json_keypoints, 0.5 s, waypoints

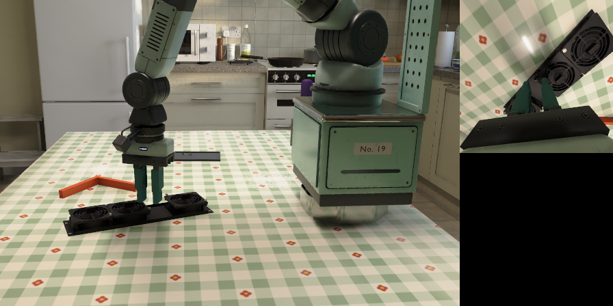R 434 49 56, 0 0 -100, 95 -32 0, 24. Camera 362 1009 400, -10 -96 -25, -100 10 1
{"arm": {"points": [433.6, 49.2, 176.2, 413.5, 56.1, 56.1, 454.7, 42.1, 56.3]}}

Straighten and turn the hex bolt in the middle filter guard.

{"arm": {"points": [432.2, 48.6, 176.7, 412.1, 42.1, 56.5, 453.6, 55.2, 56.8]}}
